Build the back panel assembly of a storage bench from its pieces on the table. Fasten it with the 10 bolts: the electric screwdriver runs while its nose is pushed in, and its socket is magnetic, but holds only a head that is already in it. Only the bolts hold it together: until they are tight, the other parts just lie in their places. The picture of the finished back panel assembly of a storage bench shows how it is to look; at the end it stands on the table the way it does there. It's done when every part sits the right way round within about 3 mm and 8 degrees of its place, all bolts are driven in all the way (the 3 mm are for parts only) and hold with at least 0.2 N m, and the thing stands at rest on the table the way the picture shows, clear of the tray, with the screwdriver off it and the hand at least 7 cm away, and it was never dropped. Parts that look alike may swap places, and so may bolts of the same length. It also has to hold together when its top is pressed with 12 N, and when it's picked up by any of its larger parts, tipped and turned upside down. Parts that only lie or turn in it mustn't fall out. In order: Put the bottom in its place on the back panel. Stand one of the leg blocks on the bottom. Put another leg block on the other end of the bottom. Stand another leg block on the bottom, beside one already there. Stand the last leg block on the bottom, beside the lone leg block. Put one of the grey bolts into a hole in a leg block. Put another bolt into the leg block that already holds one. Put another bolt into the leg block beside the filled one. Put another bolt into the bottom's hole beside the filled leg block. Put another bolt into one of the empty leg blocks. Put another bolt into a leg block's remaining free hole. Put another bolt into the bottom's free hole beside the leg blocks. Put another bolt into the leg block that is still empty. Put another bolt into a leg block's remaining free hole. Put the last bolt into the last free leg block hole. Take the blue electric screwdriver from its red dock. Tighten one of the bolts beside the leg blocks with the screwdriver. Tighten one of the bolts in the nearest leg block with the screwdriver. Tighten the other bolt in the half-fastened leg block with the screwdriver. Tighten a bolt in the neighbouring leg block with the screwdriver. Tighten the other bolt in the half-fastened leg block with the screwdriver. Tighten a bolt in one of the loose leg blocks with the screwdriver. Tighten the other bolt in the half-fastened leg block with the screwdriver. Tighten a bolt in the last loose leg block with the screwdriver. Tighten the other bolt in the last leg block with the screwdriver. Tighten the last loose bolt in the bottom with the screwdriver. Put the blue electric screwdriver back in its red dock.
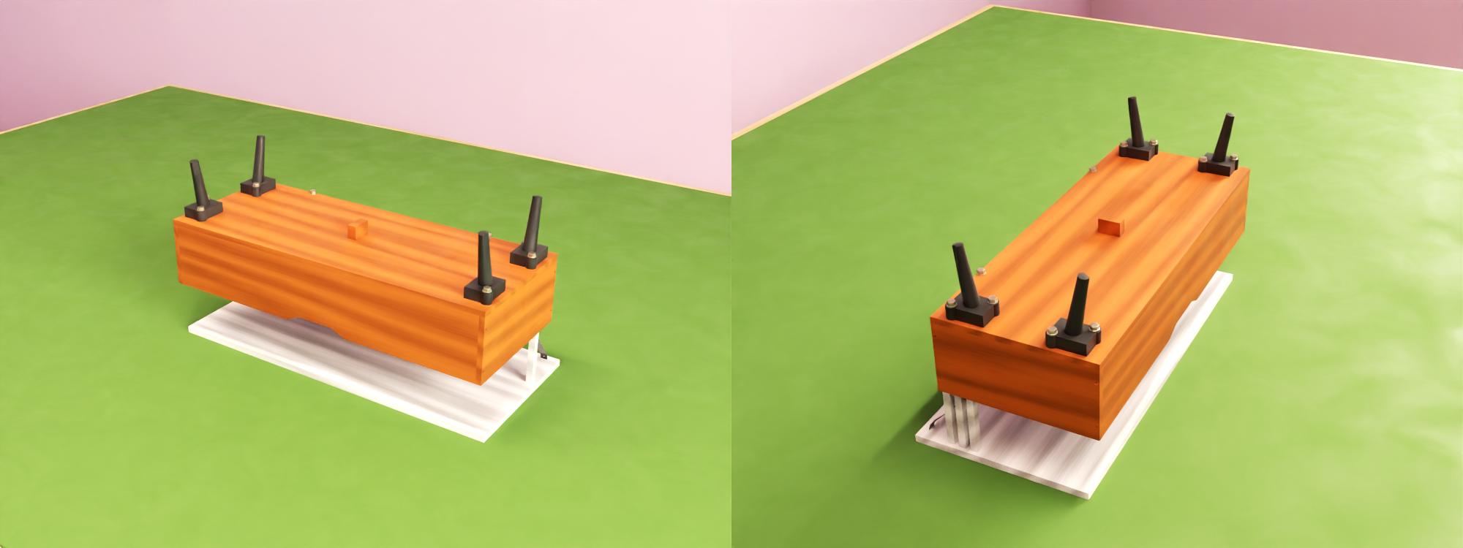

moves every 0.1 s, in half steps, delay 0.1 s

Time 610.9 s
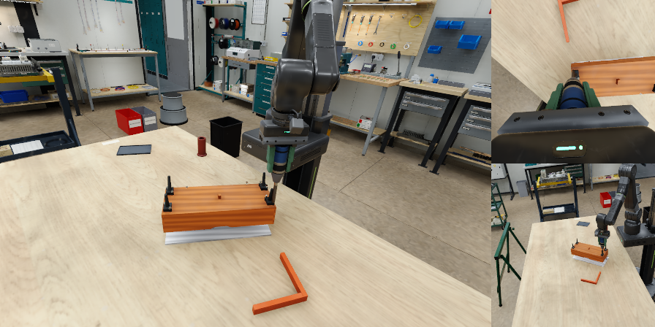C528 R526580392500600500402500481036e542450449

hold
hold
hold
hold
hold
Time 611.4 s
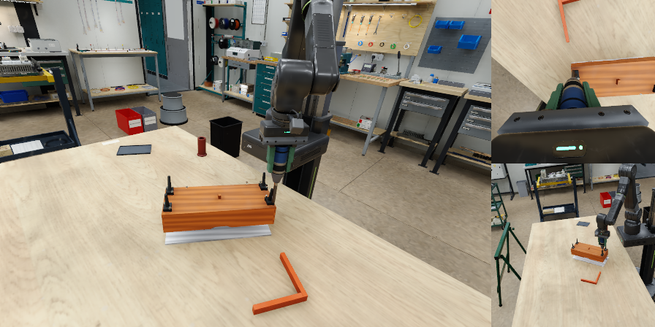C528 R526580392500600500402500480036e542450449

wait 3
R503502503496502506500
R511502507492502513500
R517502511489500521500
R521504516486500526500
R521504518484500527500
